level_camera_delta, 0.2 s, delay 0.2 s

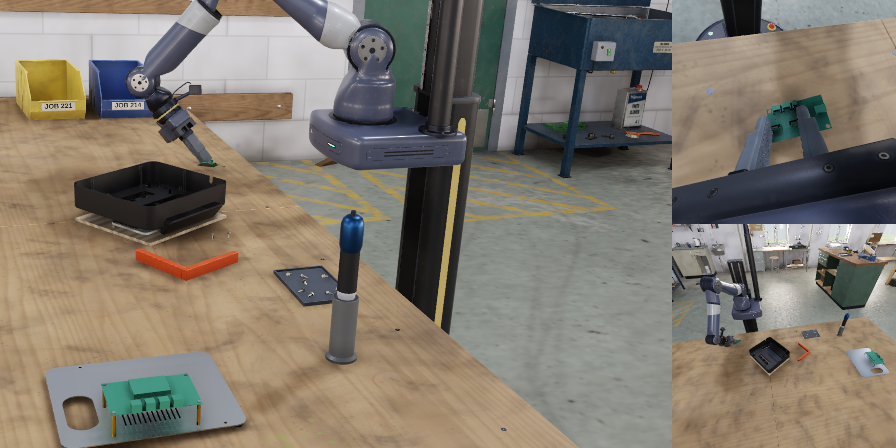R -264 620 2147, 66 74 -9, 31 -38 -87, 29. Base. Camera 664, 3 33 94, 100 -8 0

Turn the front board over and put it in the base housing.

R492499490460481512495 B500500500
